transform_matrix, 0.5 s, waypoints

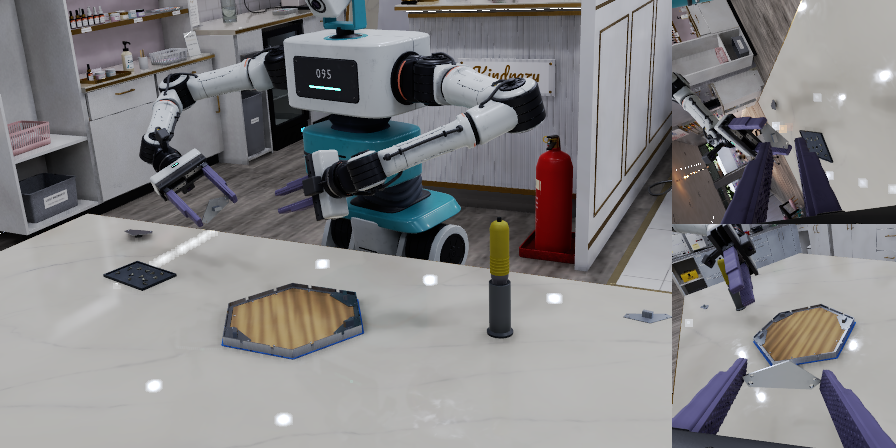R 434 -81 156, 7 92 -39, 90 -22 -38, 83. L 401 117 198, 0 -92 -39, 22 38 -90, 26. Base. Camera 1464 1359 721, -66 -68 -34, -70 71 -7
right matrix: 0.432 0.899 0.066 0.434 0.326 -0.224 0.918 -0.081 0.841 -0.375 -0.390 0.156; gripper: 0.083
left matrix: -0.975 0.221 -0.004 0.401 0.089 0.378 -0.921 0.117 -0.202 -0.899 -0.388 0.198; gripper: 0.026
base: 0.000 0.000 0.000

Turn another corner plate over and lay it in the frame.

right matrix: 0.323 0.944 0.066 0.402 0.135 -0.115 0.984 -0.005 0.937 -0.309 -0.165 0.174; gripper: 0.073
left matrix: -0.985 0.175 0.001 0.400 0.045 0.259 -0.965 0.050 -0.169 -0.950 -0.262 0.189
